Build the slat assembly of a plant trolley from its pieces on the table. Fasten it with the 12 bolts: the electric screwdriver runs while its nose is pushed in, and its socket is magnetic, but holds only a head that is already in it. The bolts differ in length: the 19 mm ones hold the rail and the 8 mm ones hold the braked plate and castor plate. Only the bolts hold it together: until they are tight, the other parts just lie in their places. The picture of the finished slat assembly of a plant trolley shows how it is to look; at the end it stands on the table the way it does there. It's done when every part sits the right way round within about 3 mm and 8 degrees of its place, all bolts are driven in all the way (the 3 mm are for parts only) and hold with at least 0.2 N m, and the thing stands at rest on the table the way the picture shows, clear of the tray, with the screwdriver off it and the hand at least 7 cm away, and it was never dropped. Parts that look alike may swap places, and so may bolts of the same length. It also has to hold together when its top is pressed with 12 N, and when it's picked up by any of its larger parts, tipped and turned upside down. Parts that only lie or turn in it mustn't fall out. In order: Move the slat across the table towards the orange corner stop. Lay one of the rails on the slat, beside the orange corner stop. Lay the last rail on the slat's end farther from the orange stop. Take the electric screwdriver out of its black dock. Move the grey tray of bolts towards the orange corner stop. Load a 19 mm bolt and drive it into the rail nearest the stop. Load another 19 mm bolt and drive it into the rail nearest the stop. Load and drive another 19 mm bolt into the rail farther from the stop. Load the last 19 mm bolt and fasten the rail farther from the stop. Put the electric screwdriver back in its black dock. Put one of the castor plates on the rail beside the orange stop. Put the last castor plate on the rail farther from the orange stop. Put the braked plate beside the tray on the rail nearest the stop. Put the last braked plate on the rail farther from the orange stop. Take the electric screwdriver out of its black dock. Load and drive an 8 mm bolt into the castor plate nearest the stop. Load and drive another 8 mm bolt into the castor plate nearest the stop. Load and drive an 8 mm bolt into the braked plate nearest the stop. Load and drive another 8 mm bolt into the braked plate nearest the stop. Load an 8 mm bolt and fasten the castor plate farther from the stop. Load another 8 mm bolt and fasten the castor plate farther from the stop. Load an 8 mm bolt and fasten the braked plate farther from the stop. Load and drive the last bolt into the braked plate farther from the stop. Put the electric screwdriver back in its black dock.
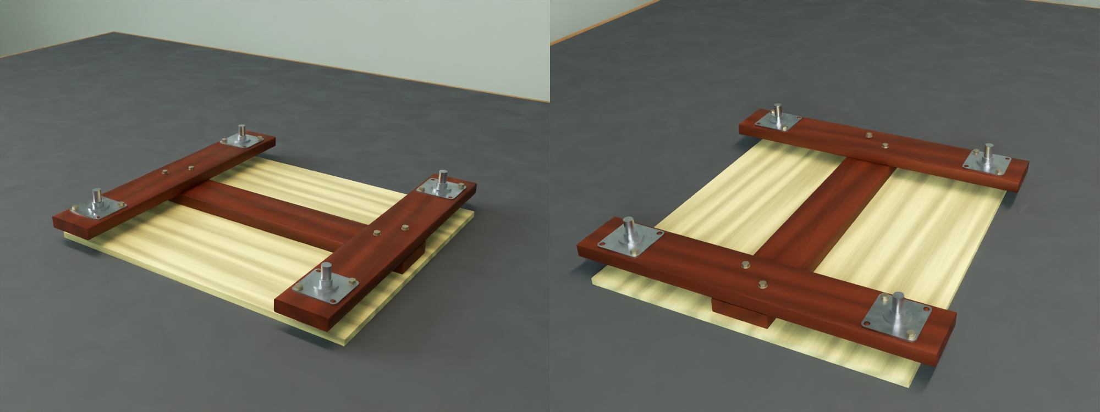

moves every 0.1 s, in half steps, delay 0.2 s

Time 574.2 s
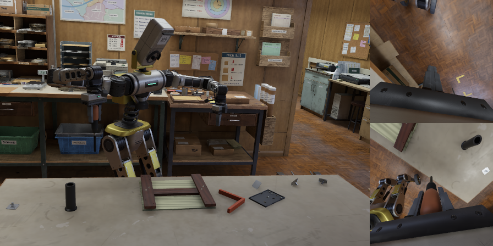C516 R404612629501600500446500416035e348573672 L560644752500600499554501584000e544594823

R493504449
R491504428
R488504414
R484506407
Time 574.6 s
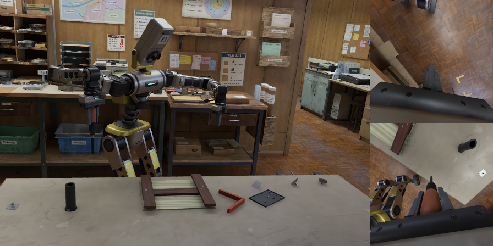C516 R403613620501600500446501416035e350570669 L560645752500600499554501584000e544594823

R483506401
R482506398
R486504401
R487502402
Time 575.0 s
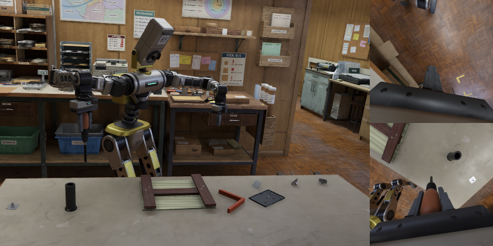C516 R400614600501600501446501416035e356571658 L560644752500600499554501584000e544594823

R488504400
R488506407
R490504418
R491502438
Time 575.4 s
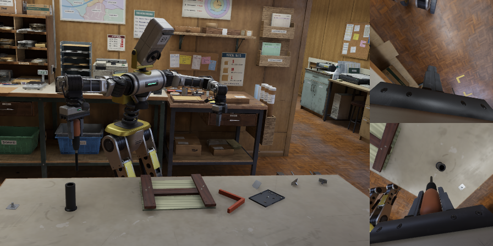C516 R397616579501600501446501416035e367576645 L560644752500600499554501584000e544594823

R495500461
R496498481
R498496492
hold
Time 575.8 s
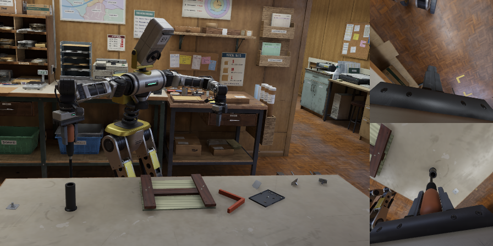C516 R395617567501600500446501416035e381583635 L560644752500600499554501584000e544594823

hold
hold
hold
hold
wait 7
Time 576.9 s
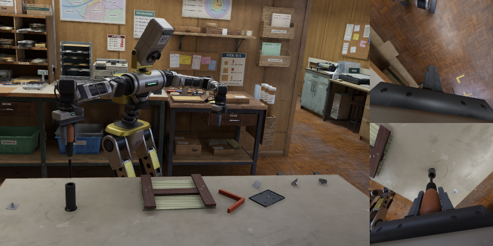C516 R395617566501600500446500416035e383584634 L560644752500600499554501584000e544594823

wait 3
R500502500
R498508499
R498518499
R498528499
R498536499
R498540499
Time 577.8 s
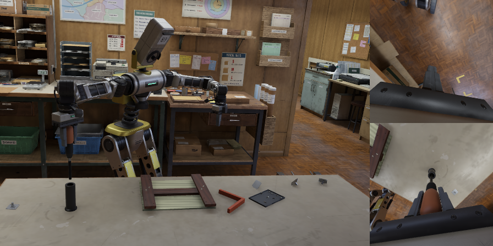C516 R395619566501600500446500416035e382584635 L560644752500600499554501584000e544594823

R500546500
R499548502
R498550503
R498550503
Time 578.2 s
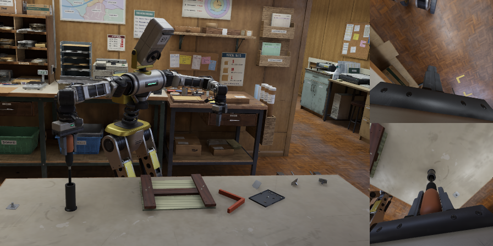C516 R395628566501600500446500416035e380584636 L560644752500600499554501584000e544594823

R498548503
R499546502
R500540500
R500534500
